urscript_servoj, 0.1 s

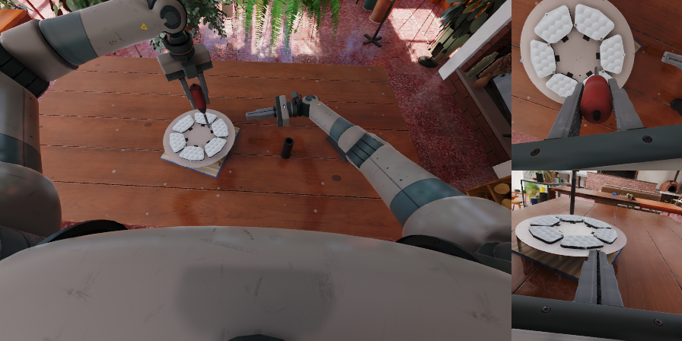R joints 49 14 -60 45 -45 68 -104, 673 58 96, -10 98 -17, 100 10 0, 2. L joints 82 42 -81 107 -95 96 -86, 589 215 250, 0 0 -100, 49 -87 0, 36. Torso joints 769. Base. Camera 119 4 712, 43 2 -90, 5 -100 0
servoj([0.8504, 0.2413, -1.0400, 0.7878, -0.7801, 1.1788, -1.8162]) # right
rq_move(251) # right
servoj([1.4316, 0.7320, -1.4085, 1.8646, -1.6539, 1.6708, -1.5078]) # left
rq_move(182) # left
set_torso([0.769])
set_base([0.000, 0.000, 0.0000])

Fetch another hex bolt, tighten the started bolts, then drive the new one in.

rq_move(255) # right
servoj([1.4556, 0.5855, -1.4081, 1.7344, -1.6595, 1.6832, -1.4921]) # left
rq_move(255) # left
